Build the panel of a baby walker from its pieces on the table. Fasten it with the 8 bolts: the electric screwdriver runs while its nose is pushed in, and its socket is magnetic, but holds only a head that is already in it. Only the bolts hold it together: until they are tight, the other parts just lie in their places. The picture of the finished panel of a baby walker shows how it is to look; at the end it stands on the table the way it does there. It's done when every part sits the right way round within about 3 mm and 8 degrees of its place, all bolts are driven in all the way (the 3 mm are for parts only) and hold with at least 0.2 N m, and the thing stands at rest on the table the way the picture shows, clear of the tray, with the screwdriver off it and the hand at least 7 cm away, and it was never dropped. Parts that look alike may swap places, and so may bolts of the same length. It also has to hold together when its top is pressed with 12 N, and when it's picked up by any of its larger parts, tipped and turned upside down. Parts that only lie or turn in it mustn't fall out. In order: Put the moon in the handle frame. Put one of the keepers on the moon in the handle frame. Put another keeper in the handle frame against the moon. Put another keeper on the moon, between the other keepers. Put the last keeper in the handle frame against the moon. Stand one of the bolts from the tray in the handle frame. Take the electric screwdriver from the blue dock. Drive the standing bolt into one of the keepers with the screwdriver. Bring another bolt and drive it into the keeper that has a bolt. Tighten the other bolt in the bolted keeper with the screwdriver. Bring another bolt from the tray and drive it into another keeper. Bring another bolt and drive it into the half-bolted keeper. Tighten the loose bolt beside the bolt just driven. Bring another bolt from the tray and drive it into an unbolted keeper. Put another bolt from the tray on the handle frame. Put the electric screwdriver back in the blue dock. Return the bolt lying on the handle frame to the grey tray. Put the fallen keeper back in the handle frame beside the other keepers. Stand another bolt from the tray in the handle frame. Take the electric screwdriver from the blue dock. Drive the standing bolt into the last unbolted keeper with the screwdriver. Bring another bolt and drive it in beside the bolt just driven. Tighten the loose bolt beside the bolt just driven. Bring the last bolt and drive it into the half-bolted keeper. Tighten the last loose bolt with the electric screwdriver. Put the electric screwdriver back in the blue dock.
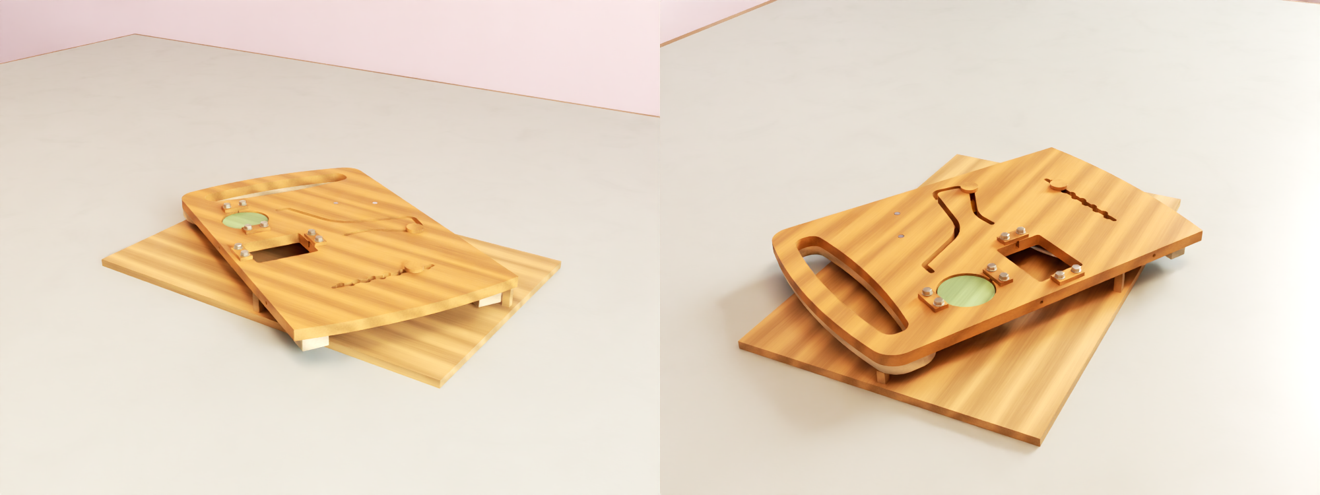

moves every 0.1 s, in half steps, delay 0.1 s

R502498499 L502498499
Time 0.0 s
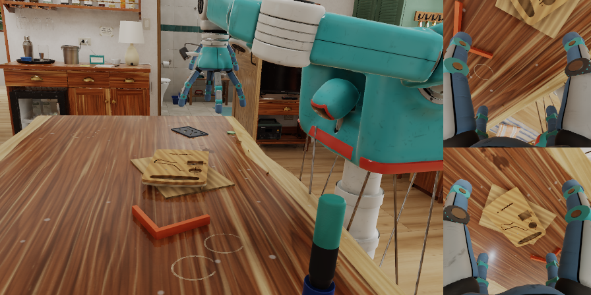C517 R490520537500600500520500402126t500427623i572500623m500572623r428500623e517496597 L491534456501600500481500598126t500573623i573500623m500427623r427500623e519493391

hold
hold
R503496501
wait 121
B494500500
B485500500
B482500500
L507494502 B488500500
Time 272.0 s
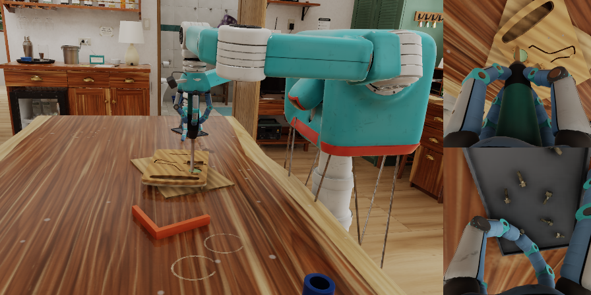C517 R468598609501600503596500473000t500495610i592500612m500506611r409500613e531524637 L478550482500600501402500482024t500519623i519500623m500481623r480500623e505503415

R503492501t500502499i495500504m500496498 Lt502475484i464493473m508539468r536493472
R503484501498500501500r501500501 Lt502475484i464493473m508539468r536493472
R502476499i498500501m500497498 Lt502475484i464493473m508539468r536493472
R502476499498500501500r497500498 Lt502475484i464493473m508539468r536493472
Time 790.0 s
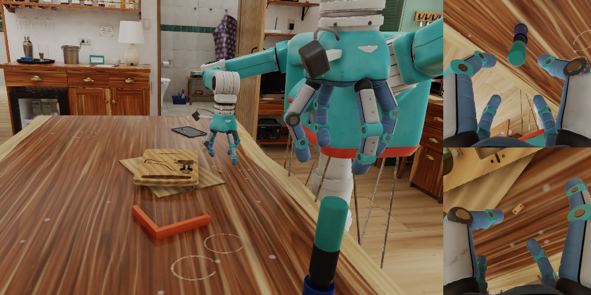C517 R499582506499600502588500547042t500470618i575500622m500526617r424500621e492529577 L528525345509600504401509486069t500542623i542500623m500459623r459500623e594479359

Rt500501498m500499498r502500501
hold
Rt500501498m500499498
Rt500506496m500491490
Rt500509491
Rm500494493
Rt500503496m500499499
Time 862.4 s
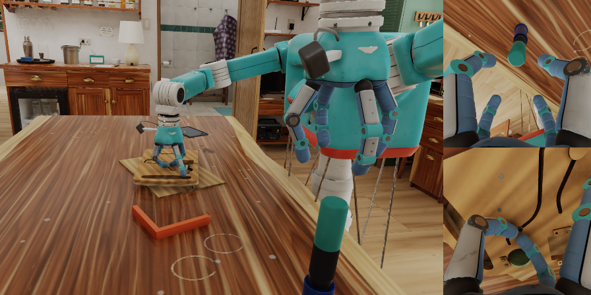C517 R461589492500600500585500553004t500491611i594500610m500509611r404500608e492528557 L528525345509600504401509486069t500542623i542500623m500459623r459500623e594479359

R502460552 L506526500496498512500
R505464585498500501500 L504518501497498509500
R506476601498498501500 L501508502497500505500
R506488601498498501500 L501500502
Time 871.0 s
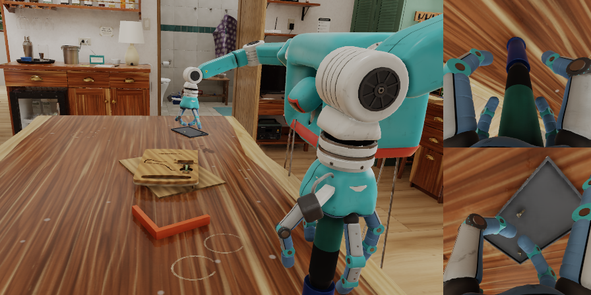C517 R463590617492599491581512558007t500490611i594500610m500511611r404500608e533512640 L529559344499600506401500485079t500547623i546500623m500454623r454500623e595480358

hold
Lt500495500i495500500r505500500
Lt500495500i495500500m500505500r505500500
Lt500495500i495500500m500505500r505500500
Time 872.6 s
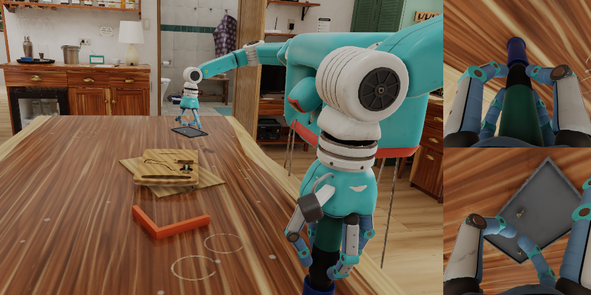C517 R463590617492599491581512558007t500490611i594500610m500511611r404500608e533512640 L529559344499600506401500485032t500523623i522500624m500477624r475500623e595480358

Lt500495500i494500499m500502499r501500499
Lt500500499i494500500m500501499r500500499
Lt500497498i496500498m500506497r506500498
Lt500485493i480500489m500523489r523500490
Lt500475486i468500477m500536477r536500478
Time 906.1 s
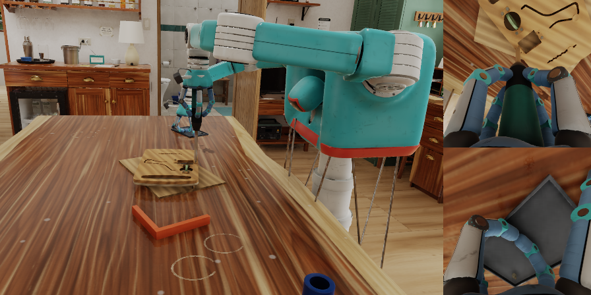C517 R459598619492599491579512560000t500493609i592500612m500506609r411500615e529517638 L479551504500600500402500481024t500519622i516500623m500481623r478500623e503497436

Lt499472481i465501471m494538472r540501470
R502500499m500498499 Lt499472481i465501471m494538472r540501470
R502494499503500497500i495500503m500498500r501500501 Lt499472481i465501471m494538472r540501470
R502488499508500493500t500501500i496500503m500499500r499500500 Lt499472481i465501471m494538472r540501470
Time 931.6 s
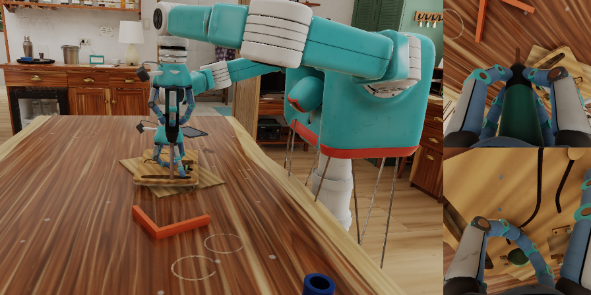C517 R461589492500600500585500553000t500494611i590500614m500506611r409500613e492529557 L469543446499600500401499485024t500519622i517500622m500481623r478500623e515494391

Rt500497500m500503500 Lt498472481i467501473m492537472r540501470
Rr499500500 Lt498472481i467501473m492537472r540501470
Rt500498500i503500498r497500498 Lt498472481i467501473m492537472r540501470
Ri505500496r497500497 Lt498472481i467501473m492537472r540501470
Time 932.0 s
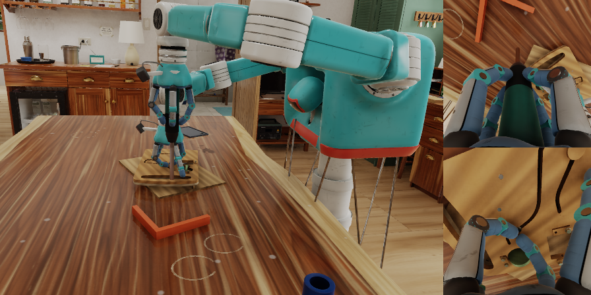C517 R461589492500600500585500553003t500492612i591500613m500508611r408500612e492529557 L469543446499600500401499485024t500519622i517500622m500481623r478500623e515494391

Rr497500497 Lt498472481i467501473m492537472r540501470
Ri503500497r497500497 Lt498472481i467501473m492537472r540501470
Lt498472481i467501473m492537472r540501470
Ri503500497 Lt498472481i467501473m492537472r540501470
Lt498472481i467501473m492537472r540501470
Rr495500495 Lt498472481i467501473m492537472r540501470
Lt498472481i467501473m492537472r540501470
Rr497500497 Lt498472481i467501473m492537472r540501470
Rr497500497 Lt498472481i467501473m492537472r540501470
Lt498472481i467501473m492537472r540501470
Lt498472481i467501473m492537472r540501470
Lt498472481i467501473m492537472r540501470
Lt498472481i467501473m492537472r540501470
Lt498472481i467501473m492537472r540501470
Lt498472481i467501474m492537472r540501470
Lt498472481i467501474m492537472r540501470
Lt498472481i467501474m492537472r540501470
Lt498472481i467501474m492537472r540501470
Lt498472481i467501474m492537472r540501470
Lt498472481i467501474m492537472r540501470
Lt498472481i467501474m492537472r540501470
Lt498472481i467501474m492537472r540501470
Lt498472481i467501474m492537472r540501470
Lt498472481i467501474m492537472r540501470
Lt498472481i467501474m492537472r540501470
Lt498472481i467501474m492537472r540501470
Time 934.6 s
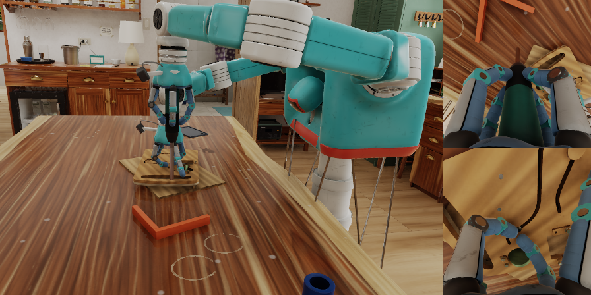C517 R461589492500600500585500553003t500492611i593500611m500508611r408500612e492529557 L469543446499600500401499485024t500519622i517500622m500481623r478500623e515494391

Lt498472481i467501474m492537472r540501470
Lt498472481i467501474m492537472r540501470
Lt498472481i467501474m492537472r540501470
Lt498472481i467501474m492537472r540501470
Lt498472481i467501474m492537472r540501470
Lt498472481i467501474m492537472r540501470
Lt498472481i467501474m492537472r540501470
Lt498472481i467501474m492537472r540501470
Lt498472481i467501474m492537472r540501470
Lt498472481i467501474m492537472r540501470
Lt498472481i467501474m492537472r540501470
Lt498472481i467501474m492537472r540501470
R501490504t500498500m500502500 L501494510t498472481i467501474m492537472r540501470
R504472513500498500500 L499496528t498472481i467501474m492537472r540501470
R509460535500494500500 L494496551t498472481i467501474m492537472r540501470
R514464569500488500500 L489494575t498472481i467501474m492537472r540501470
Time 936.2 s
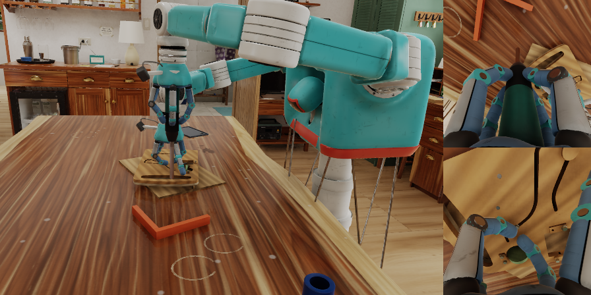C517 R461587493500600500585500553006t500490611i593500611m500510611r408500612e491528559 L468543449499600500401499485024t500519622i517500622m500481623r478500623e514494393

R518472593500484500500 L488494590t498472481i467501474m491537472r540501470
R519480601500480500500 L487496595t498472481i467501474m491537472r540501470
R519488601500478500500 L486496591t498472481i467501474m491537472r540501470
R519496603500476500500 L486498591t498472481i467501474m491537472r540501470
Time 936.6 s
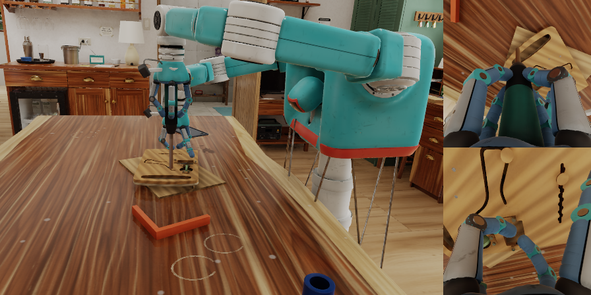C517 R464581511499600500578501563007t500490611i593500611m500510611r408500612e491525579 L465543467500600500401500485024t500519622i517500622m500481623r478500623e507494408

R522500604501476497500 L489500588t498472481i467501474m491537472r540501470
R521498603501476497500 L494504578t498472481i467501474m491537472r540501470
R521494601500476500500 L497506560t498472481i467501474m491537472r540501470
R521494601500476500500 L499502540t498472481i467501474m491537472r540501470
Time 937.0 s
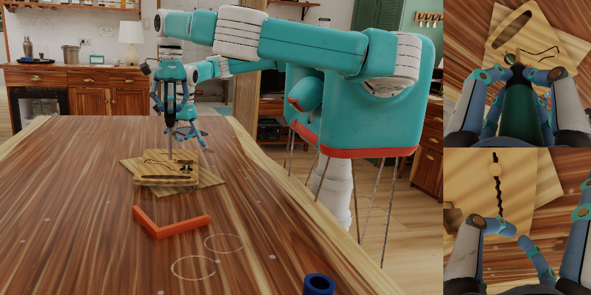C517 R468581534500600500565500576007t500490611i593500611m500510611r408500612e496524601 L462544486500600500401500485024t500519622i517500622m500481623r478500623e503495427

R521496601500476500500 L499498523t498472481i467501474m491537472r540501470
R518496599500476500500 L501496510t498472481i467501474m491537472r540501470
R517496602502476499500 Lt498472481i467501474m491537472r540501470
R519498601502476499500 Lt498472481i467501474m491537472r540501470
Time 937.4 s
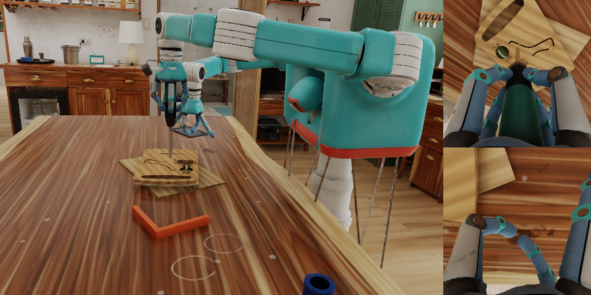C517 R472580556499600500550501587007t500490611i593500611m500510611r408500612e507519619 L462545492499600500401499485024t500519622i517500622m500481623r478500623e503495433

R519498603500476500500 Lt498472481i467501474m491537472r540501470
R519496603500476500500 Lt498472481i467501474m491537472r540501470
R517496604500476500500 Lt498472481i467501474m491537472r540501470
R521498601500476500500 Lt498472481i467501474m491537472r540501470
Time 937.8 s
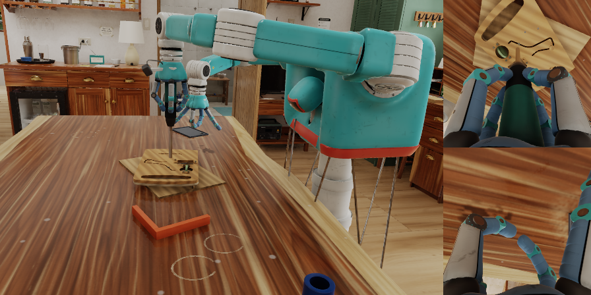C517 R476580579499600500533500594007t500490611i593500611m500510611r408500612e522512634 L462545492499600500401499485024t500519622i517500622m500481623r478500623e503495433

R522506600500478500500 Lt498472481i467501474m491537472r540501470
R521518596500480500500 Lt498472481i467501474m491537472r540501470
R517528589500484500500 Lt498472481i467501474m491537472r540501470
R515532577500488500500 Lt498472481i467501474m491537472r540501470
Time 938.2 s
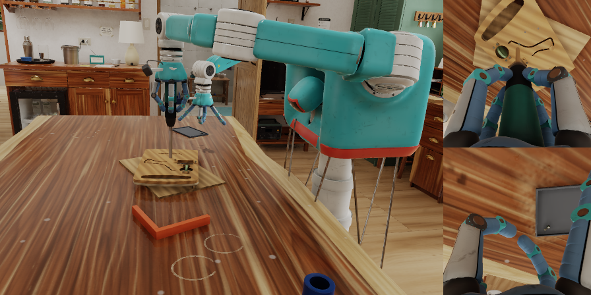C517 R480583604500600500515500599007t500490611i593500611m500510611r408500612e538503642 L462545492499600500401499485024t500519622i517500622m500481623r478500623e503495433

R512528563502492499500 Lt498472481i467501474m491537472r540501470
R510520543502494499500 Lt498472481i467501474m491537472r540501470
R508510523 Lt498472481i467501474m491537472r540501470
Lt498472481i467501474m491537472r540501470
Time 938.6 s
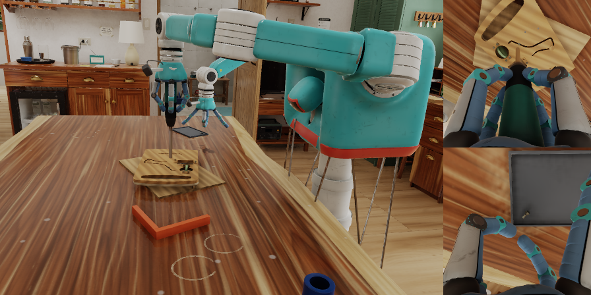C517 R483589615500600500510500600007t500490611i593500611m500510611r408500612e541503643 L462545492499600500401499485024t500519622i517500622m500481623r478500623e503495433

Lt498472481i467501474m491537472r540501470
Lt498472481i467501474m491537472r540501470
Lt498472481i467501474m491537472r540501470
Lt498472481i467501474m491537472r540501470
Lt498472481i467501474m491537472r540501470
Lt498472481i467501474m491537472r540501470
Lt498472481i467501474m491537472r540501470
Lt498472481i467501474m491537472r540501470
Lt498472481i467501474m491537472r540501470
Lt498472481i467501474m491537472r540501470
Lt498472481i467501474m491537472r540501470
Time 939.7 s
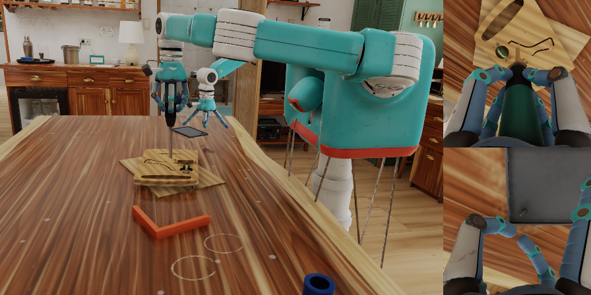C517 R483590616500600500509500600007t500490611i593500611m500510611r408500612e541503644 L462545492499600500401499485024t500519622i517500622m500481623r478500623e503495433

Lt498472481i467501474m491537472r540501470
Lt498472481i467501474m491537472r540501470
Lt498472481i467501474m491537472r540501470
Lt498472481i467501474m491537472r540501470
Lt498472481i467501474m491537472r540501470
Lt498472481i467501474m491537472r540501470
Lt498472481i467501474m491537472r540501470
Lt498472481i467501474m491537472r540501470
Lt498472481i467501474m491537472r540501470
Lt498472481i467501474m491537472r540501470
Lt498472481i467501474m491537472r540501470
Lt498472481i467501474m491537472r540501470
Lt498472481i467501474m491537472r540501470
Lt498472481i467501474m491537472r540501470
L502496499t498472481i467501474m491537472r540501470
L499500498t498472481i467501474m491537472r540501470
L497508499t498472481i467501474m491537472r540501470
L495514497t498472481i467501474m491537472r540501470
L495518497t498472481i467501474m491537472r540501470
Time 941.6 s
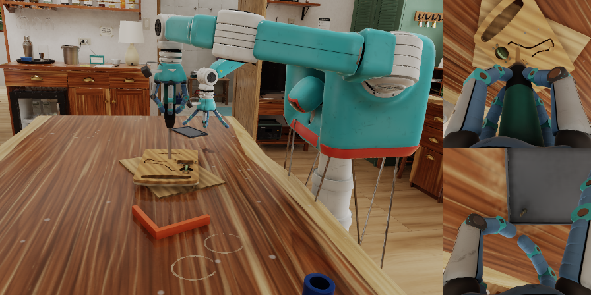C517 R483590616500600500510500600007t500490611i593500611m500510611r408500612e541503644 L461547492499600500401499485024t500519622i517500622m500481623r478500623e503496433

L497516497t498472481i468501474m491537472r540501470
L499512498t498472481i468501474m491537472r540501470
L500506500t498472481i467501475m491537472r540501470
L502502499t498472481i467501475m491537472r540501470
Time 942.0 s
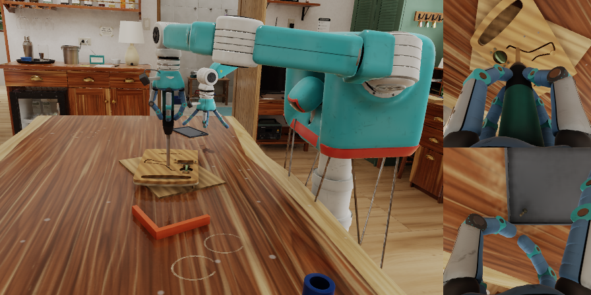C517 R483590616500600500510500600007t500490611i593500611m500510611r408500612e541503644 L460551491499600500401499485024t500519622i517500622m500481623r478500623e503499433

L502500499t498472481i467501475m491537472r540501470
L502500499t498472481i467501475m491537472r540501471
L502504499t498472481i468501475m491537472r540501471
L500506500t498472481i468501475m491537472r540501471
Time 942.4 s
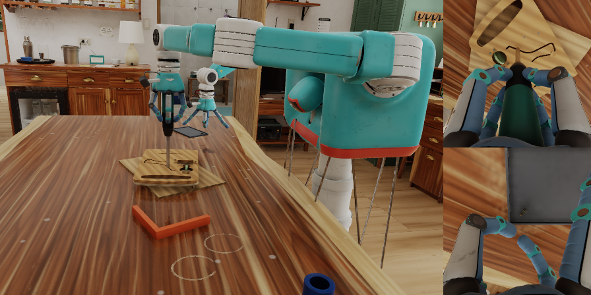C517 R483590616500600500510500600007t500490611i593500611m500510611r408500612e541503644 L460552491499600500401499485024t500519622i517500622m500481623r478500623e503499433

L500506500t498472481i467501475m491537472r540501471
L503506501t498472481i467501475m491537472r540501471
L503506501t498472481i468501475m491537472r539501471
L502506499t498472481i468501475m491537472r539501472
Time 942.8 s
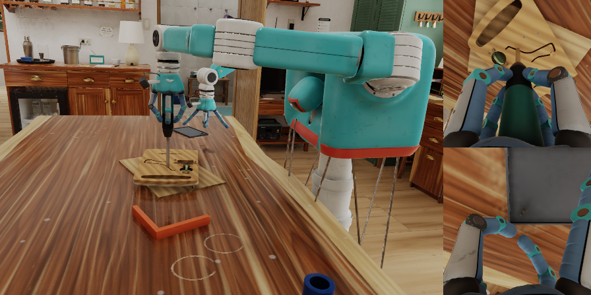C517 R483590616500600500510500600007t500490611i593500611m500510611r408500612e541503644 L460553492499600500401499485024t500519622i517500622m500481623r478500623e503500433

Lt498472481i467501475m491537472r540501471
Lt498472481i468501475m491537472r540501471
Lt498472481i468501475m491537472r539501471
Lt498472481i468501475m491537472r539501471
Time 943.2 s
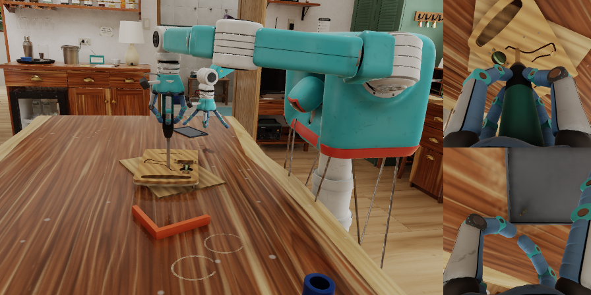C517 R483590616500600500509500600007t500490611i593500611m500510611r408500612e541503644 L460553492499600500401499485024t500518622i517500622m500481623r479500623e503500433

Lt498472481i468501475m491537472r540501471
Lt498472481i468501475m491537472r540501471
Lt498472481i468501475m491537472r540501471
Lt498472481i468501475m491537472r539501471
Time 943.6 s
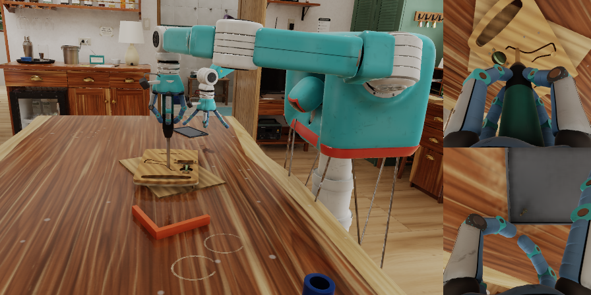C517 R483590616500600500509500600007t500490611i593500611m500510611r408500612e541503644 L460553492499600500401499485024t500518622i517500622m500481623r479500623e503500433

Lt498472481i468501475m491537472r539501471
L500500500t498472481i468501475m491537472r540501471
L501488502t498472481i468501475m491537472r540501470
L503474503t498472481i468501475m491537472r540501471
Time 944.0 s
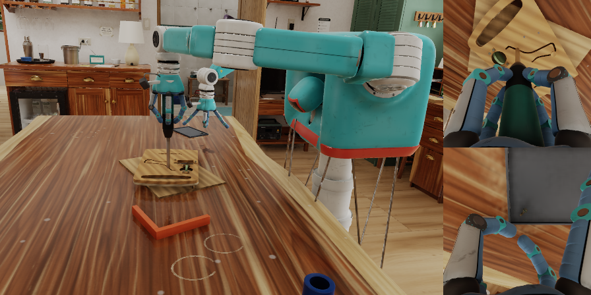C517 R483590616500600500510500600007t500490611i593500611m500510611r408500612e541503644 L460553492499600500401500485024t500518622i517500622m500481623r479500623e503500433

L515462512t498472481i468501475m491537472r540501471
L528458522t498472481i468501475m491537472r540501470
L542472530t498472481i468501475m491537472r540501470
L550486538t498472481i468501475m491537472r540501470
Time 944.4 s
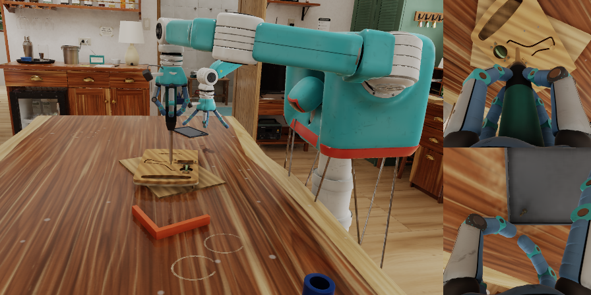C517 R483590616500600500510500600007t500490611i593500611m500510611r408500612e541503644 L463548494499600500401499485024t500519622i517500622m500481623r479500623e503496434

L554494541t498472481i468501475m491537472r540501470
L554496541t498472481i468501475m491537472r540501470
L548496537t498472481i468501475m491537472r540501470
L537496530t498472481i468501475m491537472r540501470
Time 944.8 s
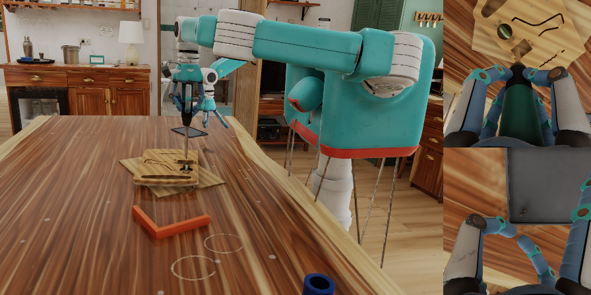C517 R483590616500600500510500600007t500490611i593500611m500510611r408500612e541503644 L474547503499600500401499485024t500519622i517500622m500481623r479500623e503495437

L523500520t498472481i468501475m491537472r540501470
L509506510t498472481i468501475m491537472r540501470
L503506503t498472481i468501475m491537472r540501470
L502502499t498472481i468501475m491537472r540501470
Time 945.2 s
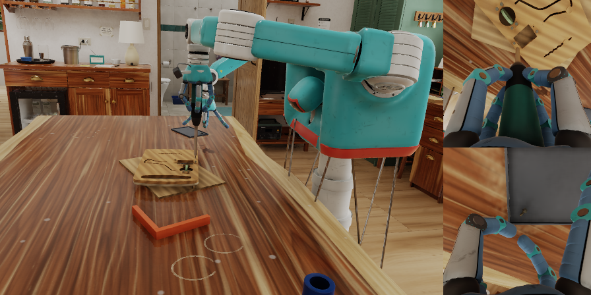C517 R483590616500600500510500600007t500490611i593500611m500510611r408500612e541503644 L479548508499600500401499485024t500519622i517500622m500481623r479500623e504496439

L502498499t498472481i468501475m491537472r540501470
L502498499t498472481i468501475m491537472r540501470
Lt498472481i468501475m491537472r540501470
Lt498472481i468501475m491537472r540501470
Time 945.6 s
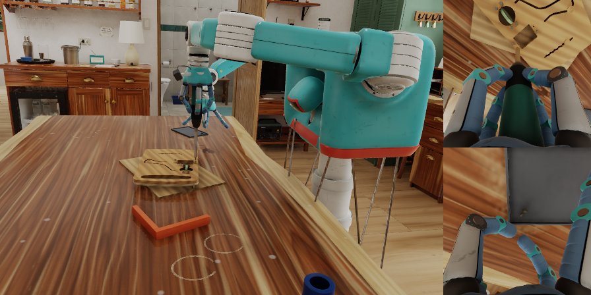C517 R483590616500600500510500600007t500490611i593500611m500510611r408500612e541503644 L479549507499600500401499485024t500519622i517500622m500481623r479500623e503496439

Lt498472481i468501475m491537472r540501470
Lt498472481i468501475m491537472r540501470
Lt498472481i468501475m491537472r540501470
Lt498472481i468501475m491537472r540501470
Lt498472481i468501475m491537472r540501470
Lt498472481i468501475m491537472r540501470
Lt498472481i468501475m491537472r540501470
Lt498472481i468501475m491537472r540501470
Lt498472481i468501475m491537472r540501470
Lt498472481i468501475m491537472r540501470
Lt498472481i468501475m491537472r540501470
Lt498472481i468501475m491537472r540501470
Lt498472481i468501475m491537472r540501470
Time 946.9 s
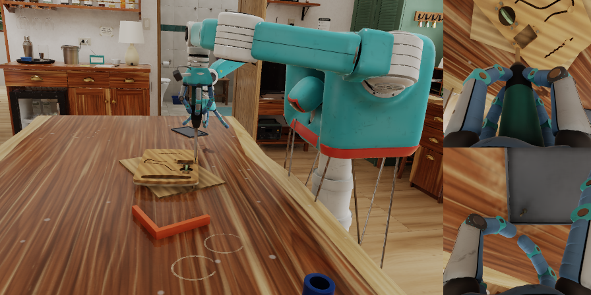C517 R483590616500600500510500600007t500490611i593500611m500510611r408500612e541503644 L479549507499600500401499485024t500519622i517500622m500481623r479500623e503496439

Lt498472481i468501475m491537472r540501470
Lt498472481i468501475m491537472r540501470
Lt498472481i468501475m491537472r540501470
Lt498472481i468501475m491537472r540501470
Lt498472481i468501475m491537472r540501470
Lt498472481i468501475m491537472r540501470
Lt498472481i468501475m491537472r540501470
Lt498472481i468501475m491537472r540501470
Lt498472481i468501475m491537472r540501470
Lt498472481i468501475m491537472r540501470
Lt498472481i468501475m491537472r540501470
Lt498472481i468501475m491537472r540501470
Lt498472481i468501475m491537472r540501470
Lt498472481i468501475m491537472r540501470
Lt498472482i468501476m491537472r540501470
Lt498472482i468501476m491537472r540501470
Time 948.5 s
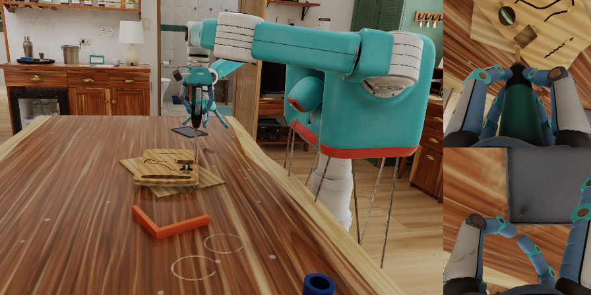C517 R483590616500600500510500600007t500490611i593500611m500510611r408500612e541503644 L479549507499600500401499485024t500519622i517500622m500481623r479500623e503496439

Lt498472482i468501476m491537472r540501470
L500498500t498472481i468501475m491537472r540501470
L501500502t498472481i468501475m491537472r540501470
L503500501t498472482i468501476m491537472r540501470
Lt498472482i468501476m491537472r540501470
Lt498472482i468501476m491537472r540501470
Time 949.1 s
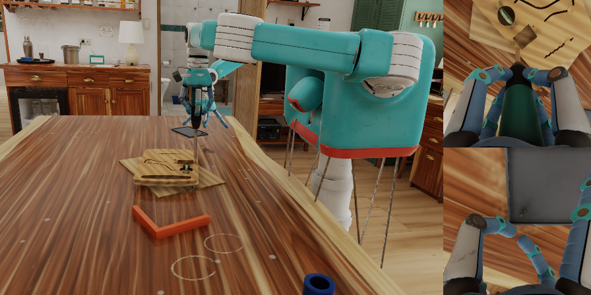C517 R483590616500600500510500600007t500490611i593500611m500510611r408500612e541503644 L479550508499600500401499485024t500519622i517500622m500481623r479500623e503497440

Lt498472482i468501476m491537472r540501470
Lt498472482i468501476m491537472r540501470
Lt498472482i468501476m491537472r540501470
Lt498472482i468501476m491537472r540501470
Lt498472482i468501476m491537472r540501470
Lt498472482i468501476m491537472r540501470
Lt498472482i468501476m491537472r540501470
L500496500t498472482i468501476m491537472r540501470
L500498500t498472481i468501476m491537472r540501470
